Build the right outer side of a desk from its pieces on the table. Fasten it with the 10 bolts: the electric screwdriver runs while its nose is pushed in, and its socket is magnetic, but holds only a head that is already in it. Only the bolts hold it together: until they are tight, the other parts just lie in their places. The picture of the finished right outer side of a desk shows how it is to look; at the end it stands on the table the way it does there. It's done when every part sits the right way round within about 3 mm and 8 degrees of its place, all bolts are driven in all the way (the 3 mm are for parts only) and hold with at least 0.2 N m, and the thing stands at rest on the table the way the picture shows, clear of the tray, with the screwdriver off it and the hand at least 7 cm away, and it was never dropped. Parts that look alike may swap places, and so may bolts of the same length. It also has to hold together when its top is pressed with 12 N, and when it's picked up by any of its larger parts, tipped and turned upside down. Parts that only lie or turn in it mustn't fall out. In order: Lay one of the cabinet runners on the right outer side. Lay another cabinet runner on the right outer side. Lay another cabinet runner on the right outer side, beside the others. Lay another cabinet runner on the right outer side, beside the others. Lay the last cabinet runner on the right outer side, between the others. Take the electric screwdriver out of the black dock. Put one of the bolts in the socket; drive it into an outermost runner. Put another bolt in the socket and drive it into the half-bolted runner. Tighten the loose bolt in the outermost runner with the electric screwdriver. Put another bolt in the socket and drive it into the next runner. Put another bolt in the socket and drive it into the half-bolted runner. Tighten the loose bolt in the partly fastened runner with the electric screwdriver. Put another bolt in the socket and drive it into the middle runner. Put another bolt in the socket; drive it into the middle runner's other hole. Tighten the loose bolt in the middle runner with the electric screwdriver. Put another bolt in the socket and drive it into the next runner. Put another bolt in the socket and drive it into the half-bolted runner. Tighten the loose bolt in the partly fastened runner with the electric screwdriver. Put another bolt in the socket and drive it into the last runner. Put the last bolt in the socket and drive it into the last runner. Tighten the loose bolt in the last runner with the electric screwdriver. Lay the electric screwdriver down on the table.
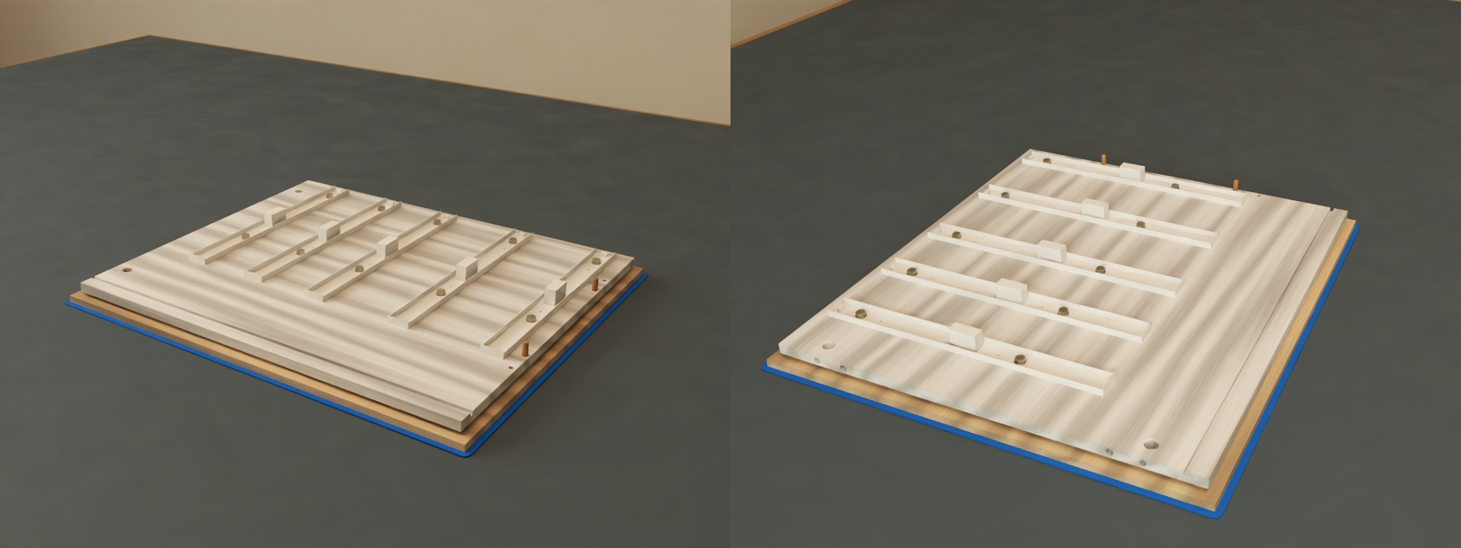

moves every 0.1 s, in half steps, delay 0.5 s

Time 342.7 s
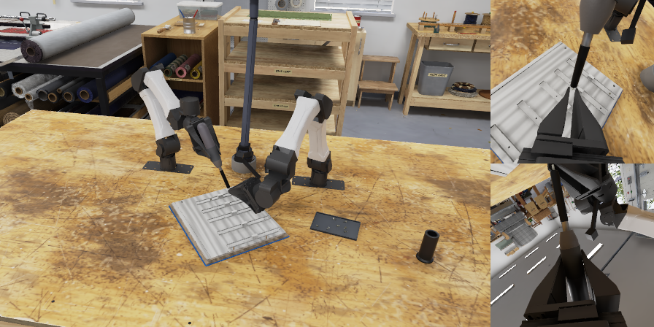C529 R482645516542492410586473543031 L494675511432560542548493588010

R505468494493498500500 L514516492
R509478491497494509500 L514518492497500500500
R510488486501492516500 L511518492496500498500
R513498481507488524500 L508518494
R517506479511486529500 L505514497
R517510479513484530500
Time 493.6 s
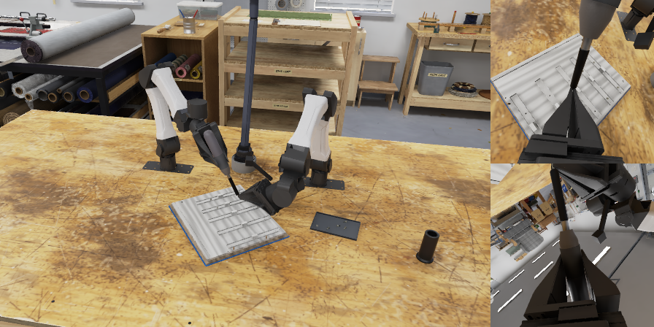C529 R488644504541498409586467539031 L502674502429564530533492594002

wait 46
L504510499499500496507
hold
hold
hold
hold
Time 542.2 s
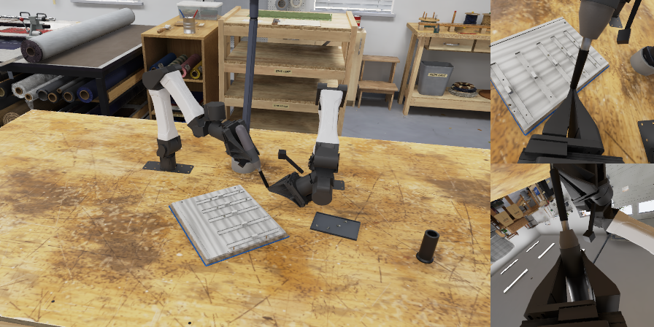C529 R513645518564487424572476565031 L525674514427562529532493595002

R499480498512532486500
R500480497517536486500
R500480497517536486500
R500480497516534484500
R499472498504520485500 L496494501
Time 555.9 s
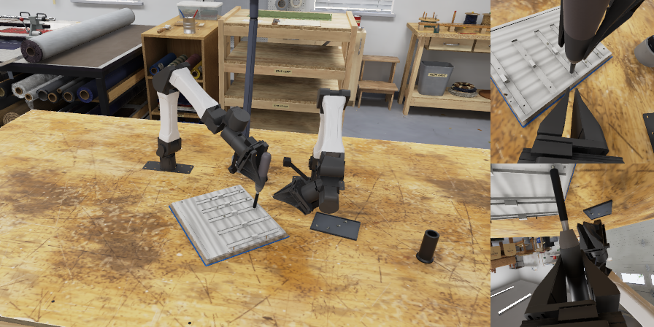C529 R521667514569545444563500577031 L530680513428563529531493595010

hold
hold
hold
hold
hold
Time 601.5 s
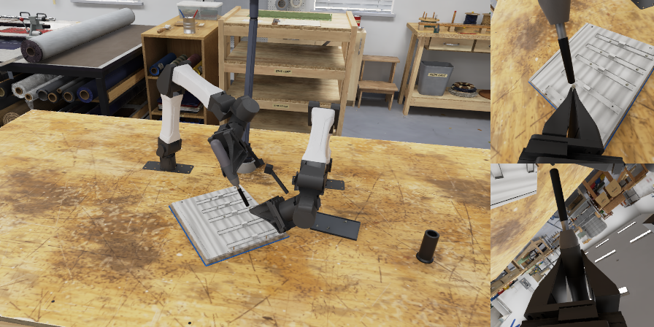C529 R493647489476531408580453463031 L510675486423560522544526586002

R505492494497500495500 L496494498
L493494497
R508492494495498493500 L495494496
R509490496 L496494498502498503500
R510492498 L497494500512492499500
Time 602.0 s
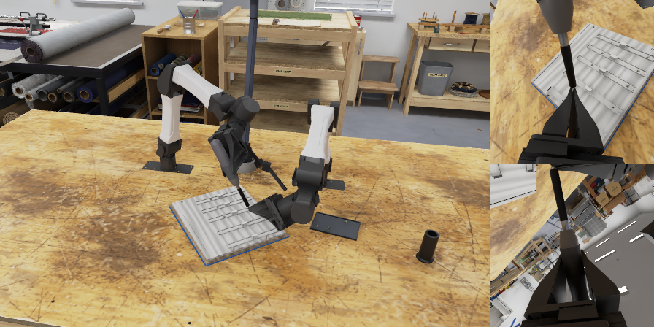C529 R493647489476531408580453463031 L509674486424561521545526586002

R508494497498498494500 L497494502524488496500
R508492497 L498494504530486494500
R509488496495500493500 L498492504531484493500
R507488495 L498490504531484493500
R507486495494498495500 L498490504530486494500
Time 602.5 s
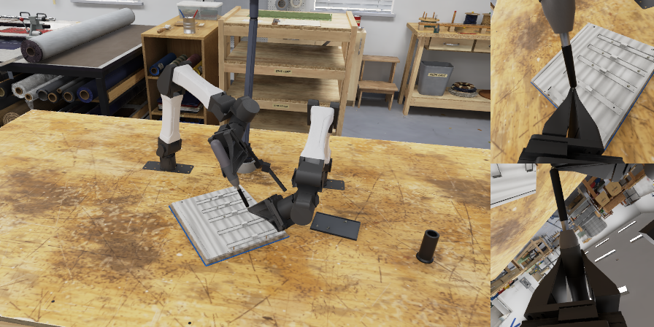C529 R493647489476531408580453463031 L509674485424561522544524586002

R507484493488484496500 L495490503520490498500
R507480493479470498500 L495490503511496502500
R511480495473462499500
R512478496471460501500
R510476498470460502500
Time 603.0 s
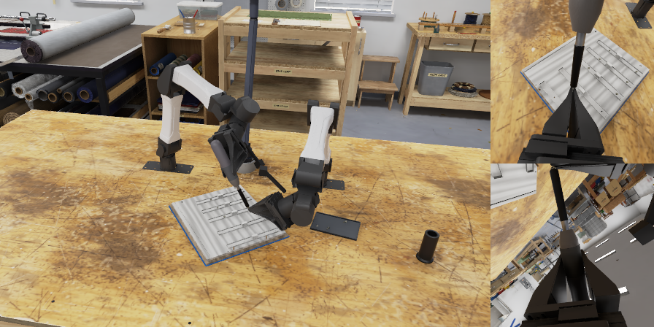C529 R493647489476531408580453463031 L509675486427563527535500594002

R512476499470460502500
R512476499471460501500
R510474500472460502500
R511474502472460502500
R508474501472460502500
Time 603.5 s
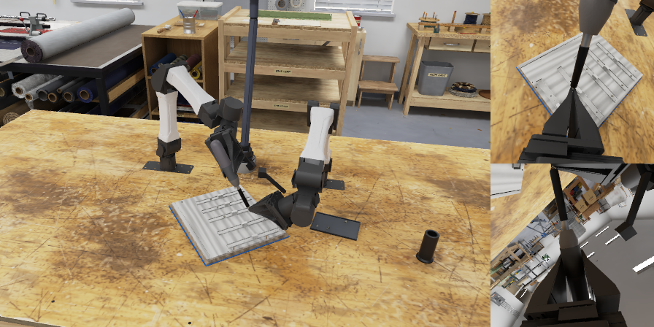C529 R494646488498517402588454490031 L509674486427562529532494594002

R507476503472460502500
R507478503471460503500
R505478504471462503500
R505478504471462503500
R503478505471462503500
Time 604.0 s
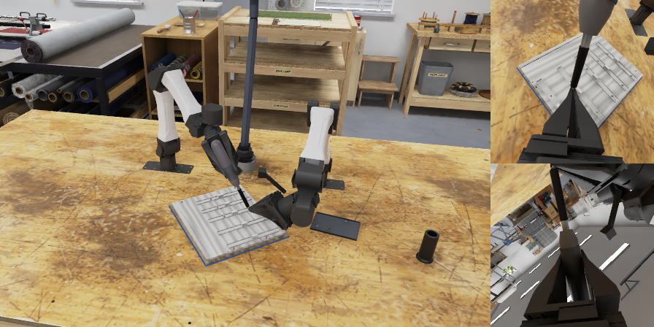C529 R495645489529501404588461526031 L509674486427563529532494594002

R503478505473468504500
R502478503489492498500 L496490501
R502478499504516492500 L494488502
R500480497512532489500
R499482498514536488500
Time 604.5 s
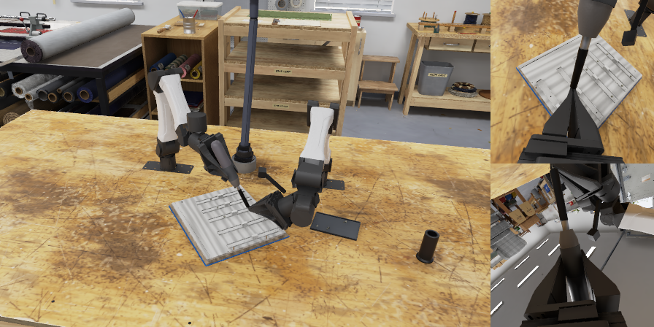C529 R496645490557489419577473558031 L509674486427562529532494594002

R499482498514536485500
R499480498512532486500
R500472497502518489500 L498494501
R499464496489504491500 L501498502500500500500
R502456496483496490500 L503504500499500498500
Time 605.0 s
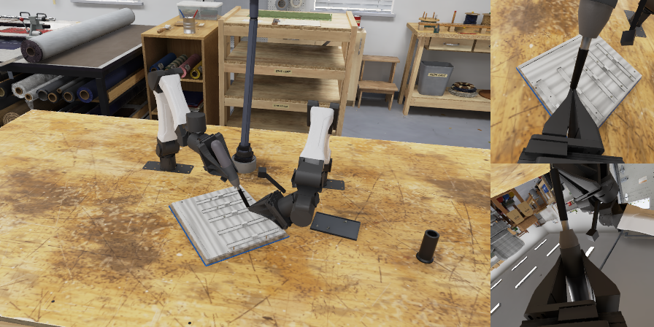C529 R497645490553490416579471554031 L509674486427562529532494594002

R502448496482498488500 L504508499499500496500
L503508500
hold
hold
R500448497
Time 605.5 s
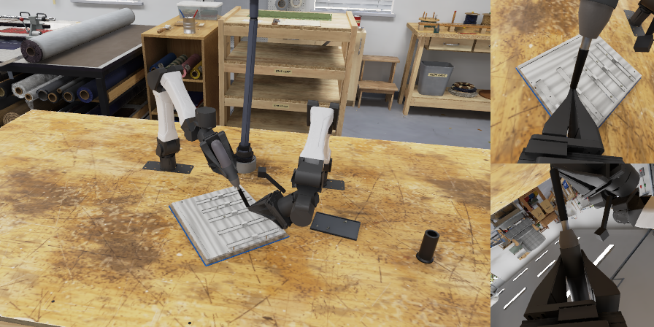C529 R495645489538496408586464537031 L509674486428563529532494594002

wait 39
L503506500500500497508
hold
hold
hold
L503506500
L506506498
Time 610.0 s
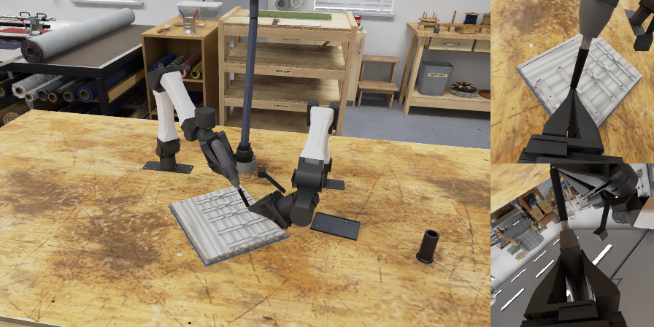C529 R495645489539496408586465538031 L509674486428563529532494595002

R502452496 L508508497499500498500
R503454493487498492500 L512512496
R504462492490498500500 L514518495
R508476490496496508500 L515522494
R510486486499492516500 L515522494
R516492484502488523500 L515522497
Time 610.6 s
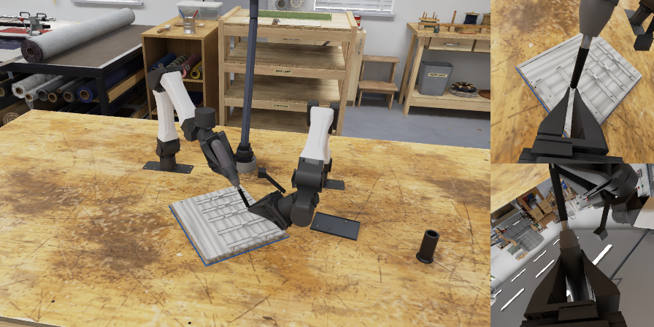C529 R495645489539496408586465538031 L510675486428563529532493595010

R518498480505486528500 L510518500
R518502480507482531500
R518506477508480533500
R520510479509480530500
R521512478507482527500 L502504499499502498500
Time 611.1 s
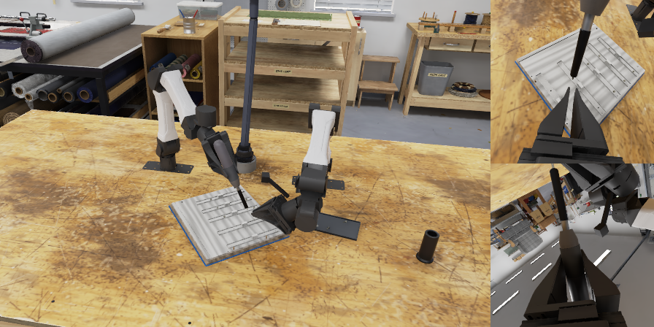C529 R496645488542502409587471539031 L513678485428563528532494595010

R519512482505484521500
R517510483502486513500
R516506484499490506500 L500502500
R516500484496494501500
R514494485
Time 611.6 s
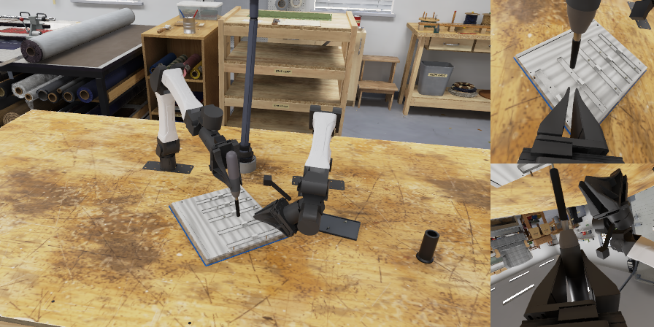C529 R500654485550529418586492550031 L514680485428563528532494595010

R511486485489500495500
hold
hold
hold
hold
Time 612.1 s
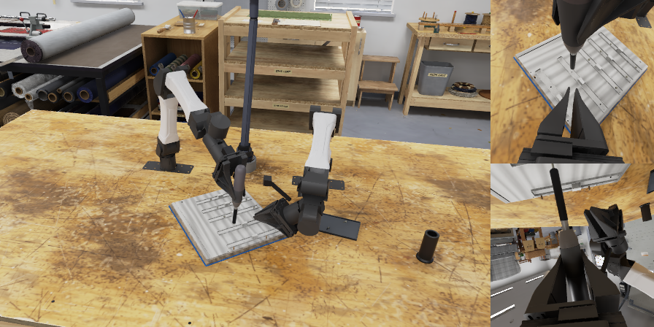C529 R502662484552544427581499558031 L514680485428563529532494594010

hold
hold
hold
hold
hold
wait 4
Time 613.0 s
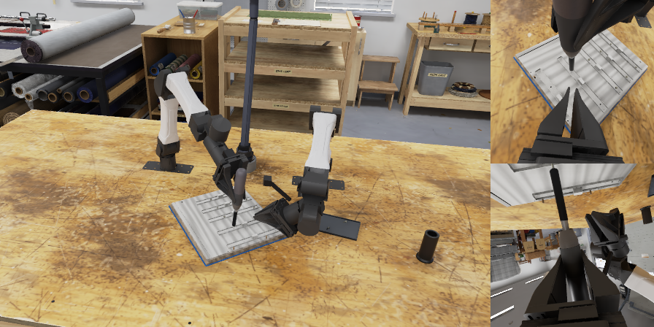C529 R502664484552545427581500558031 L514680485428563529532494594010

hold
hold
hold
hold
hold
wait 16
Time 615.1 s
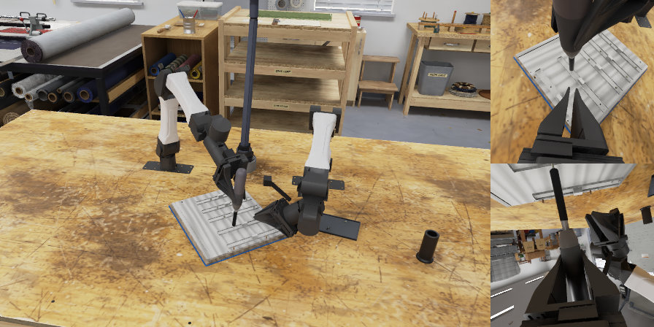C529 R502664484552545427581500558031 L514680485428563529532494594010

hold
hold
hold
hold
hold
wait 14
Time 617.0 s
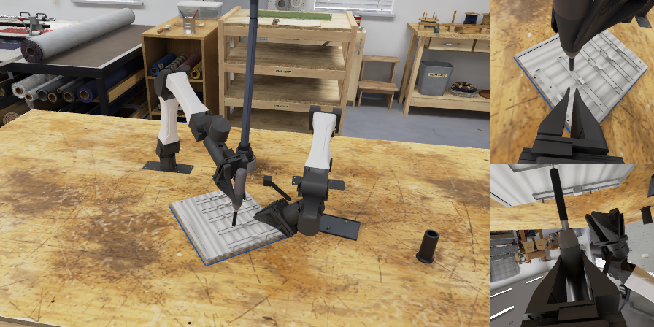C529 R502664484552545427581500558031 L514680485428563529532494594010

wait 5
R510476486
R514480488
R514482488489500495500
R512480489
R508478487
R507480485
hold
R506476488488500494500
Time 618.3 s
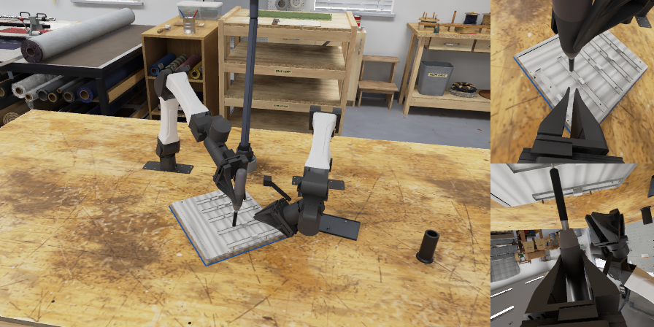C529 R503664484552545427581500558031 L514680485428563529532494594010

R504476488
R505480489
R508480490491500494500
R506480488
R506480488
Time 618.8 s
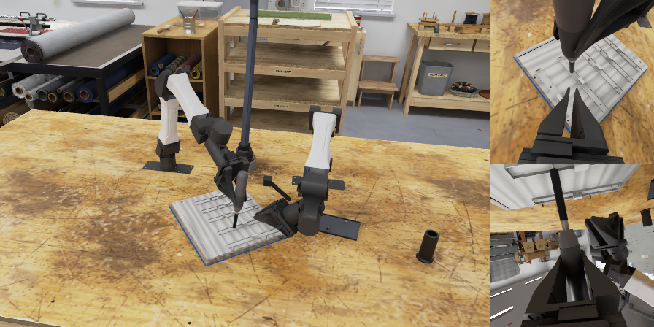C529 R503666484552545427581500558031 L514680485428563529532494594010

R508480487
hold
R510478486
R506476491487500492500
R497472500478500486500
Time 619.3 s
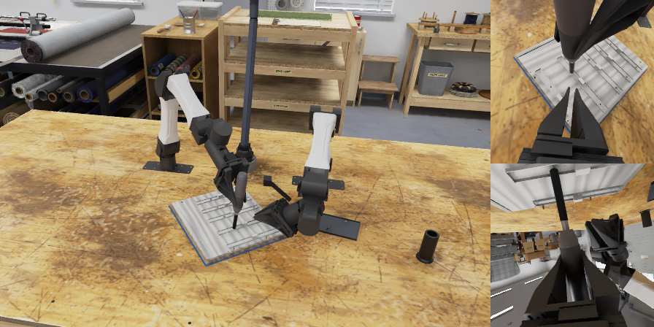C529 R503667484552545427582500558031 L514680485428563529532494594010

R491472511472500481500
R488476518469500480500
R489480515473500482500
hold
hold
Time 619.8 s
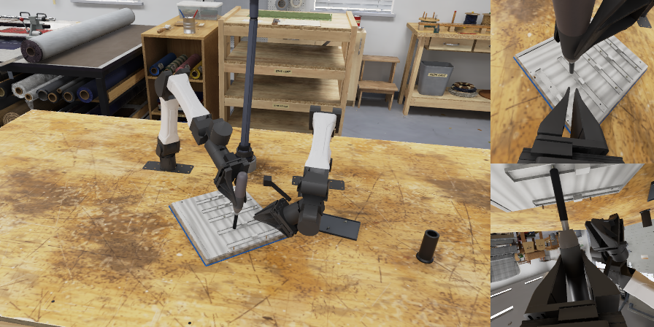C529 R503667484552544427581500558031 L514680485428563529532494594010

hold
hold
R504484495
hold
hold
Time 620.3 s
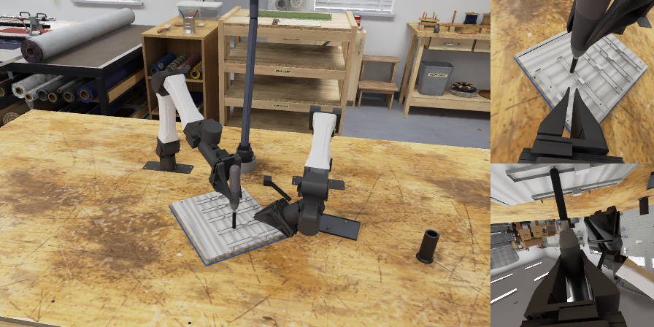C529 R499666488555528422582501558031 L514680485428563529532494594010

hold
hold
hold
hold
hold
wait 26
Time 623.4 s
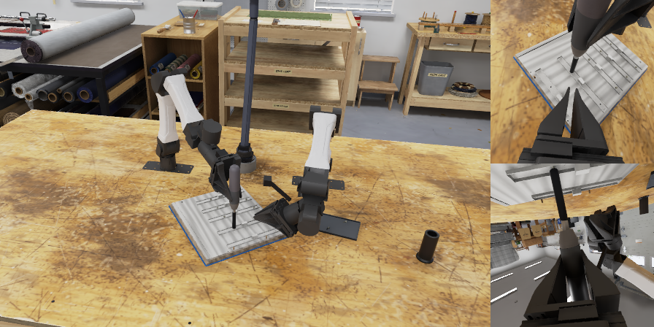C529 R499666489555528422582501558031 L514680485428563529532494594010

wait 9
R502492496496502498500 L504502499497502500500
R497506502500502500500 L510502500493506500500
R491524509508500504500 L519504499486512500500
R490544517514500510500 L532506497476518500500
R484564526522500514500 L545506495466526500500
R477582533528500519500 L557508494456536499500
R476592539532500521500 L567508495450544498500
L575510499447550498500
R474586536 L577510502447554498500
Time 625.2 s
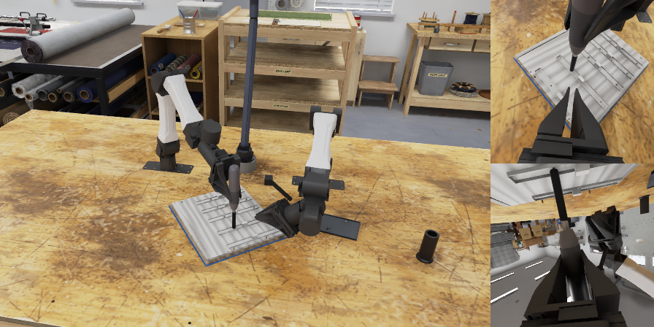C529 R499666489555528421582500558031 L515681485429564528535498593010

L577512505449556497500
R480570531527500518500 L576512508451558496500
R489542515518500512500 L574512512452558494500
R494516502507500507500 L572512513454560493500
R500494497500500500500 L572512516457560494500
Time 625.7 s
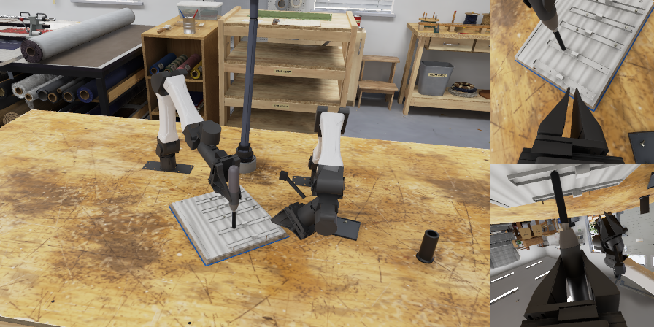C529 R499668489555529422582500558031 L529682484437574523560528575010

R504484495496500498500 L570514517460562491500
R504486495496500498500 L568514521462564490500
L568514524464564491500
L567512526468564488500
L566512527469564487500
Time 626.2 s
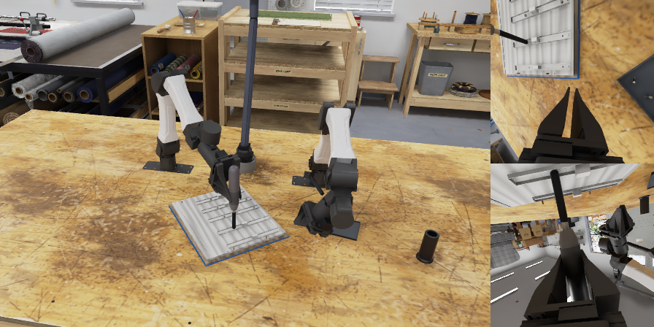C529 R499667489555528422582500558031 L546685486450585518586546524010

L561512528472566488500
L558512530475568488500
L556512532478568486500
R502488496 L555512533480568485500
L553514534484568484500
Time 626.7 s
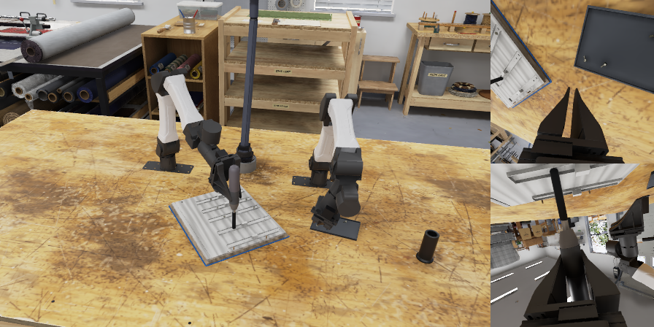C529 R499666489555528421582500558031 L562689491464593513586538466010

L550514536486568483500
L544514535490564485500
L538512530491556487500
L530514525495546489500
L523512518497532492500
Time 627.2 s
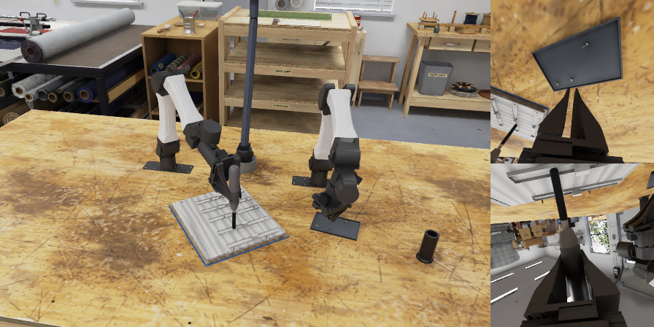C529 R499666489555528421582500558031 L575692498481598508557518420010

L515512511498520494500
L509508506498512497500
hold
hold
hold
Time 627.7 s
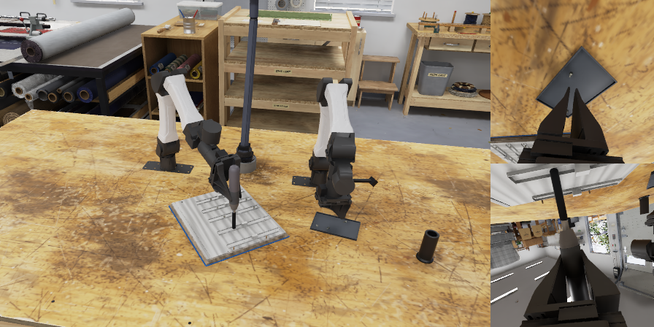C529 R499666489555528421582500558031 L585695505495600506514506401010

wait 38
L501506502
L501512502502500499500
L501518502
L501522502
L501520502
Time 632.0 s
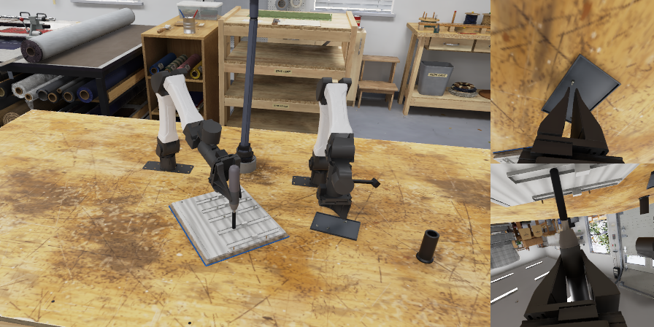C529 R499666489555528421582500558031 L587696507498600505505505400010

L502512499
L502506499
hold
hold
hold
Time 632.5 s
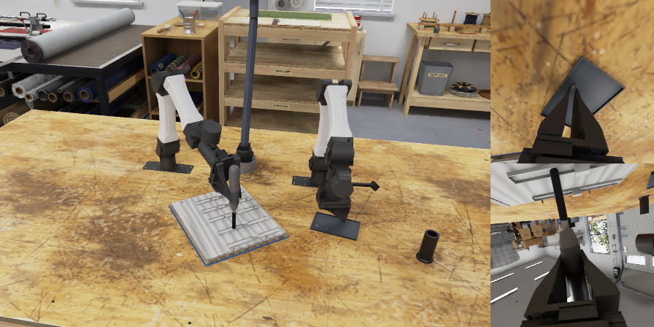C529 R499666489555528421582500558031 L587700507498600506505506400010

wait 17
L500502500500500500496
hold
hold
L501500504502500499497
hold
L502502503500498500504
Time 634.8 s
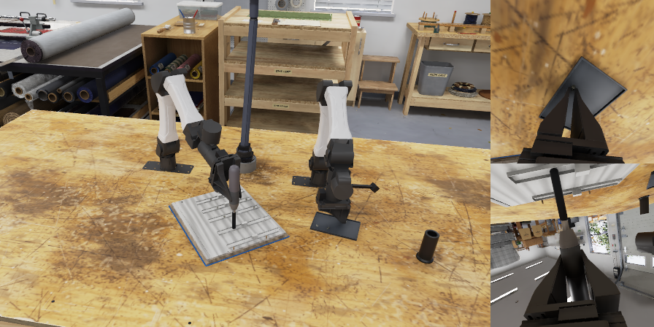C529 R499666489555528422582500558031 L587701507498600506505506400010

hold
R500500500500500500500 L500500500500500500500
hold
hold
hold
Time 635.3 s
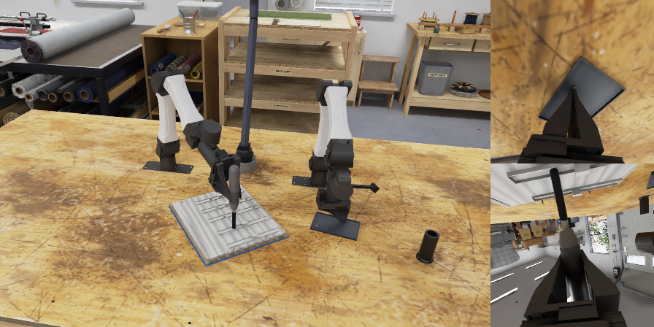C529 R499666489555528422582500558031 L587701506498600505504505400002

hold
hold
hold
hold
hold
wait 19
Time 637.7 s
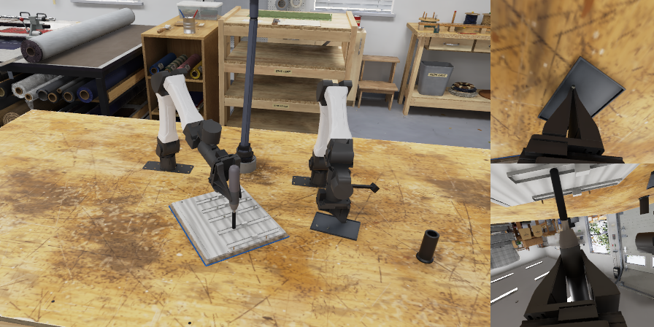C529 R499666489555528422582500558031 L587701506498600505505505400003

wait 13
R502484496495500496500 L498496501
R506462491488500494500 L498492501
R508450490487500492500 L498486501501496502500
R505442489 L496480501502492503500
R505438489 L488476496503484505500
R505440489 L484474494506474508500
R506444491490502492500 L477476492508460511500
R509450491493502493500 L469478490510448515500
R509450491496506491500 L462480488511438516500
